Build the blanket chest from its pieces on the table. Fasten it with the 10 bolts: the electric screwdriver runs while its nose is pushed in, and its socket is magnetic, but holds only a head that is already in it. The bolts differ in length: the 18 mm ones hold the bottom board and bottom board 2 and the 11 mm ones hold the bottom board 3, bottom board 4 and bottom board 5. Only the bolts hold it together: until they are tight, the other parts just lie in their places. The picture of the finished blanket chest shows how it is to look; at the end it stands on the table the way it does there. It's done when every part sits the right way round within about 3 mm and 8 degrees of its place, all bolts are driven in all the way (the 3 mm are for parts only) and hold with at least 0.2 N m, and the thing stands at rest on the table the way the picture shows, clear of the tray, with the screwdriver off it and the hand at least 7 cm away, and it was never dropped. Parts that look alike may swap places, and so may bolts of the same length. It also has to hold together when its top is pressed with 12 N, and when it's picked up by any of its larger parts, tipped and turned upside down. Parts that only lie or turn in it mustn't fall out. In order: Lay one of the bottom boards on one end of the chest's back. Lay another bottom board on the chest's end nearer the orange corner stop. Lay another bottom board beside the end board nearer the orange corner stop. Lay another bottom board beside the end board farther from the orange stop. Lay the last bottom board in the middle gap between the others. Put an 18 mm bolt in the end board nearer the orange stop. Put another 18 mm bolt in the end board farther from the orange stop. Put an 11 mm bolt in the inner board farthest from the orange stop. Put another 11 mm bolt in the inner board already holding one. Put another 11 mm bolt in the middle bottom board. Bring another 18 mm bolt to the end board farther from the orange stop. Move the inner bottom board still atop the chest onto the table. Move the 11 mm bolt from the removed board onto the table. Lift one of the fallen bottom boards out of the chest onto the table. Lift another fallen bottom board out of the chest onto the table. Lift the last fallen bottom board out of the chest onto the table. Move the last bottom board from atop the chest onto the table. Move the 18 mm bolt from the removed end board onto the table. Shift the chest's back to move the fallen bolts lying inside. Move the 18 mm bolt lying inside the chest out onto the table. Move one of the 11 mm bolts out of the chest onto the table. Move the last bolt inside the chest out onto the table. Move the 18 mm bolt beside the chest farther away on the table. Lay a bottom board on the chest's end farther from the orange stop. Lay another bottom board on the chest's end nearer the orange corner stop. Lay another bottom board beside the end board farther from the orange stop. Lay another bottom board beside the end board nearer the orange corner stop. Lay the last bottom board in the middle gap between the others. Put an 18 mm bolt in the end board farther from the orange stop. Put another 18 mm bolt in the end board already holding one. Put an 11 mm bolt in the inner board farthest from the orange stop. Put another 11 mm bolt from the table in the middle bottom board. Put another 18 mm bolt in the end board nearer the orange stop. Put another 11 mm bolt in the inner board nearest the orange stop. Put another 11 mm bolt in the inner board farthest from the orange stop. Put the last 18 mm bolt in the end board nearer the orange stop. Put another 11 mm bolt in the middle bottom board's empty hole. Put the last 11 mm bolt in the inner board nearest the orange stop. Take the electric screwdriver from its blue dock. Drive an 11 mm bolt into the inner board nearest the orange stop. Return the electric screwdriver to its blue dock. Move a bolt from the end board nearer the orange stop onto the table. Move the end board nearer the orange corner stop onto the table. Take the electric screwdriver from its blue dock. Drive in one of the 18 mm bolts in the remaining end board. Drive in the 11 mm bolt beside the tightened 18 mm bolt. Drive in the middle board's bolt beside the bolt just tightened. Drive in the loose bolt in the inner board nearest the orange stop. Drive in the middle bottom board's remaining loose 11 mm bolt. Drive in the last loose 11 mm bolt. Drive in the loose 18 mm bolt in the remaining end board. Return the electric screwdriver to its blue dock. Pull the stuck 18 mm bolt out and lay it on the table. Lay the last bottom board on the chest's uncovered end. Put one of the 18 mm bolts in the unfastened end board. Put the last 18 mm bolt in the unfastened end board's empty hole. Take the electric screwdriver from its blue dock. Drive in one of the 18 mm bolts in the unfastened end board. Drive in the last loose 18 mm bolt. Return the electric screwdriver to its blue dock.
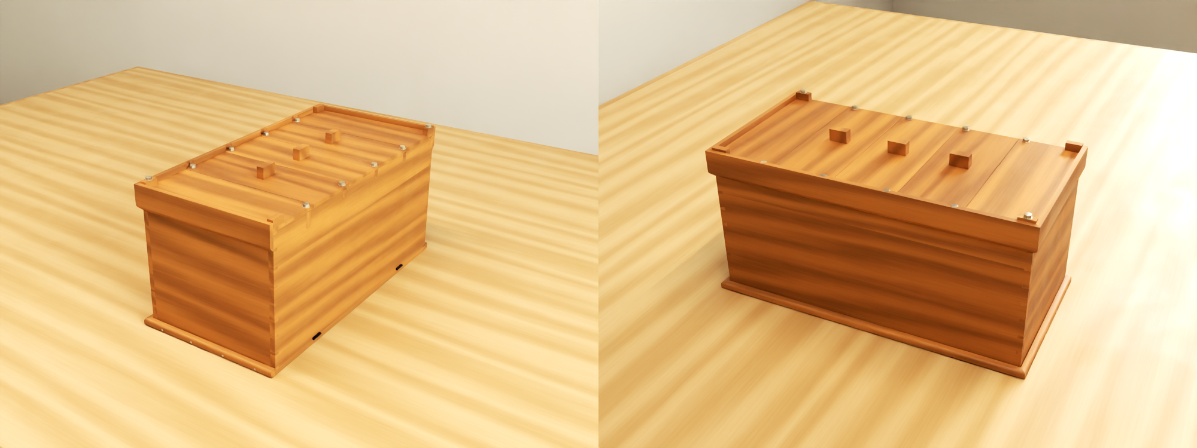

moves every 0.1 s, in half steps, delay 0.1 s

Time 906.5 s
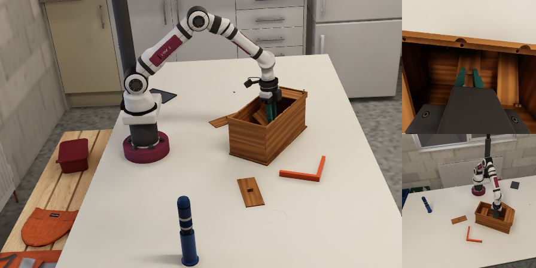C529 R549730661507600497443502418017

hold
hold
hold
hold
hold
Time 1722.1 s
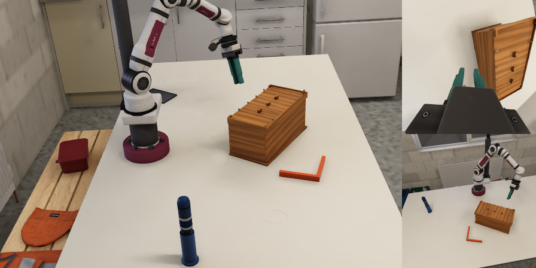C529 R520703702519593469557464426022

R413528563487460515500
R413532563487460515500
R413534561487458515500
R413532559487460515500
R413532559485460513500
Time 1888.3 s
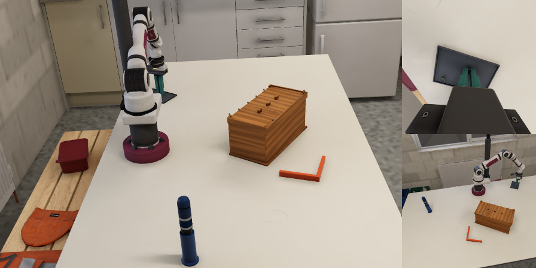C529 R436744775500600500591500459006

R501476484500528500500
R503474478500538500500
R504478470500546500500
R506482464498550500500
R506492464498552500500
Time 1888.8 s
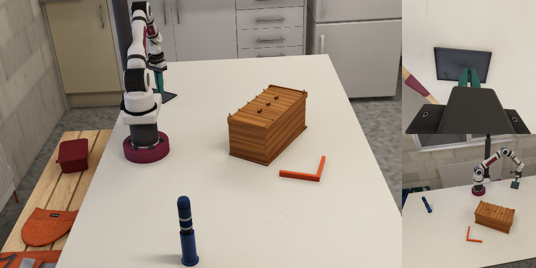C529 R437738770500600501577501436006

R506504466498552500500
R506518472498544500500
R505528480500534500500
R503528488500522500500
R502524494500512500500
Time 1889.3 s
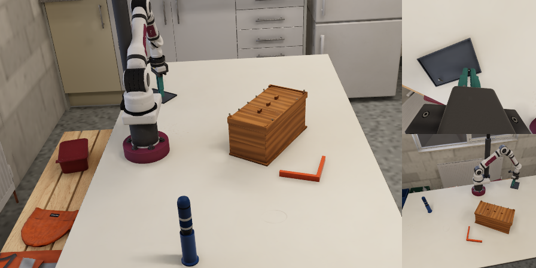C529 R438741762500600500543500410006

R500516500500506500500
R498510502
hold
R500502500
hold
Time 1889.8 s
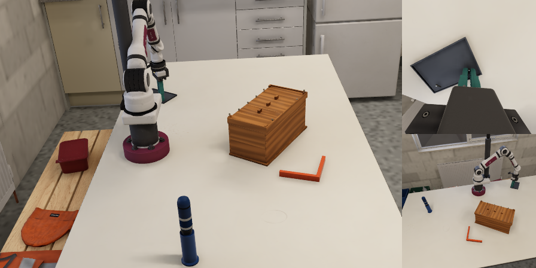C529 R438744762500600500539500408006

hold
hold
hold
hold
R500500500500500500509
hold
R500500500500500500514
R500500500500500500507
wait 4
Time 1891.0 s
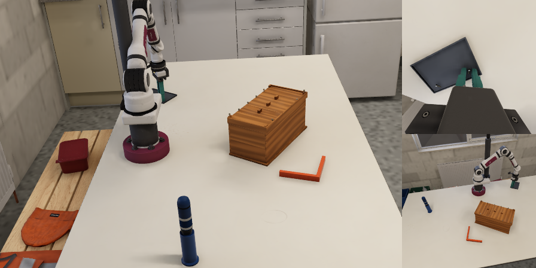C529 R438744762500600500540500408013

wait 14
R500496500
R500490498498500502509
R500484498494500508500
R500482500491500517500
R500480500486500529500
R500478500482500539500
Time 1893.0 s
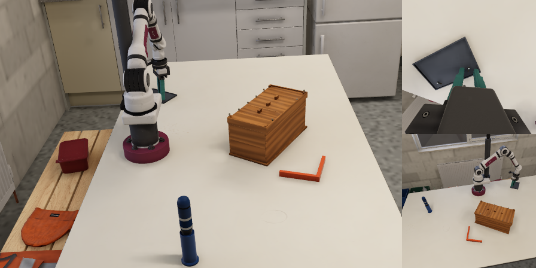C529 R438741762494600497540499408022

R502476502478500545500
R506478502479500549500
R506484502479500551500
R506490504481500549500
R506498504481502547500
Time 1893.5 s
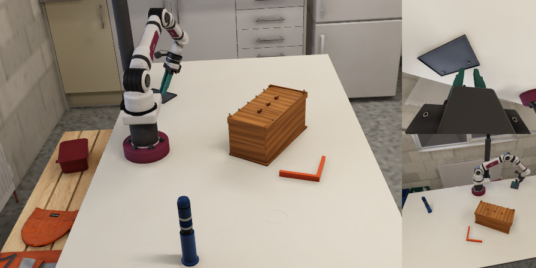C529 R439735762452585478540499409022

R506506502482502545500
R504514502486502539500
R502516502488500531500
R500516500491500521500
R498512498495502512500
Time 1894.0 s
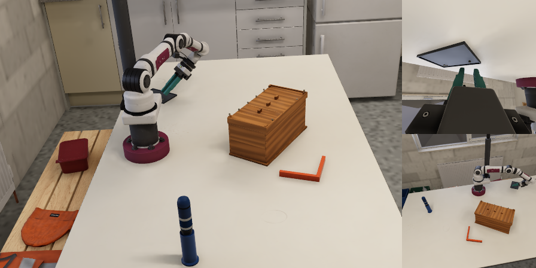C529 R441736763428562469540500408022

R500508498
hold
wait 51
R500500500500500500488
R498502500
R498504498
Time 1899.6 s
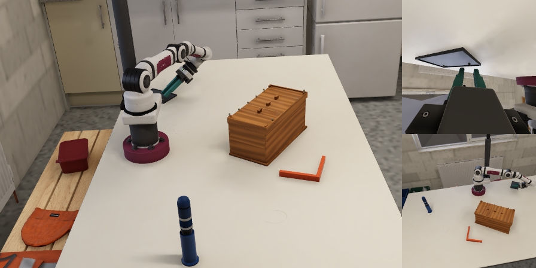C529 R440737763425558468539500408022

R496508498500502500500
R494510496500506500500
R494512496500506500500
R496514498500504500500
R496512498500502500500
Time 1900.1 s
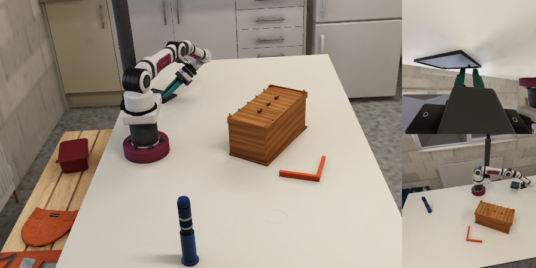C529 R439740762424557470537500407011

R496510498
R498508498
hold
R500502500500500500490
hold
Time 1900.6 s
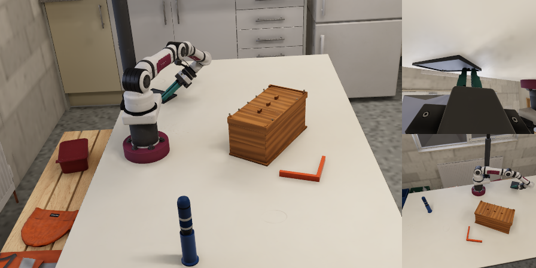C529 R438742762423557471536500407010

hold
hold
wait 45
R502496498
R504488498502502498500
R510478493504506494500
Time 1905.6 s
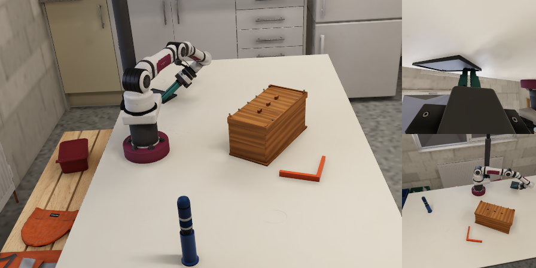C529 R439741762423557471536500407006

R517472487503508490500
R533464478507514486500
R548460469509520481500
R562456455511524475500
R569454444509524473500
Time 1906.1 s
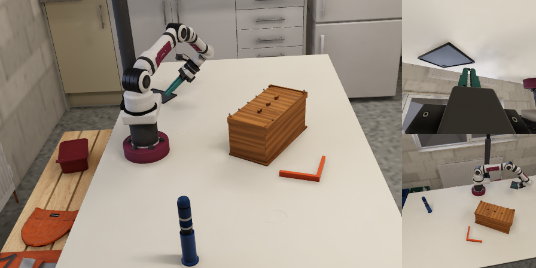C529 R445734758427566484525503403006

R573454440507522474500
R573454438505520476500
R575456436503520476500
R577458436501520476500
R581458434501518478500
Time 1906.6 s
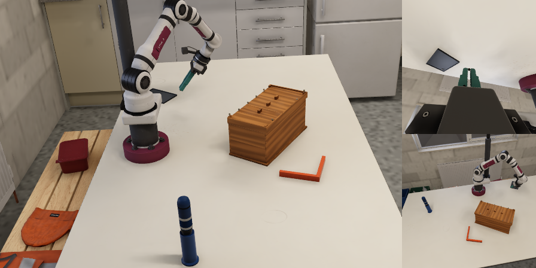C529 R463722743442582504504508400006

R580460432499518478500
R580464430499518478500
R580466430497518478500
R582466429495518478500
R584466427495518478500
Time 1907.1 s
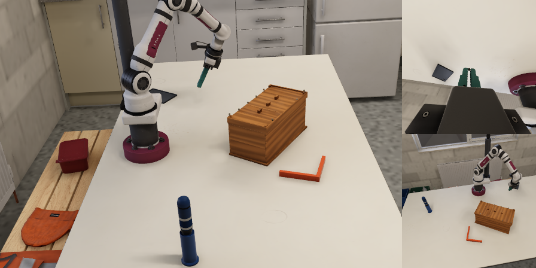C529 R486712723463592514486510401006

R584466427495516478500
R582468429493516478500
R584470427493518478500
R584472423491518478500
R588470423491518478500
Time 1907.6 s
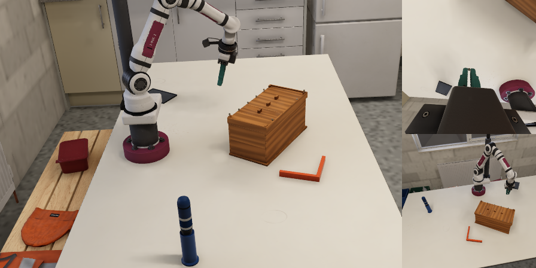C529 R505704707480597516474510404006

R588472427489518479500
R586474427489520479500
R586476425487520479500
R586480425485522479500
R590484425483522477500
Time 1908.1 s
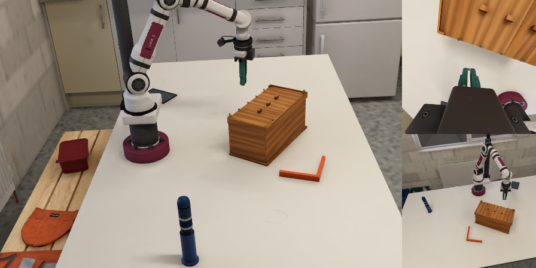C529 R527697688500600509460509409006

R592490423483522477500
R590496421481524477500
R586504419477526475500
R578512424475528475500
R568524432475526477500
